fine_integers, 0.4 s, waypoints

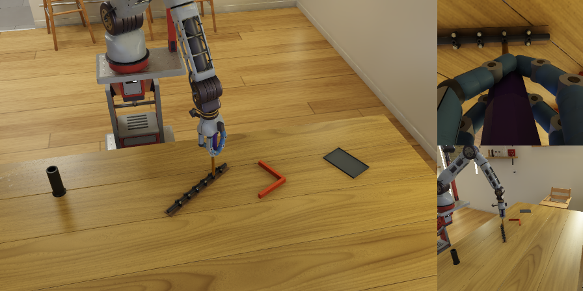R 694 245 151, -1 8 -100, -61 79 7, 0, tips 21 0 143, 18 9 146, -18 4 143, -18 -5 145. Base. Camera 1806 4 1125, -74 17 -64, 22 98 1
69377,24535,15076,-10102,29526,1288,0,2131,-23,14285,1842,868,14586,-1842,426,14316,-1842,-537,14513,0,0,0

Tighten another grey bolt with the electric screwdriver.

69312,24571,14506,-10128,29605,1383,0,1806,1808,13076,1842,-2737,12166,-1842,-2403,12356,-1842,2778,12188,-2,8,0
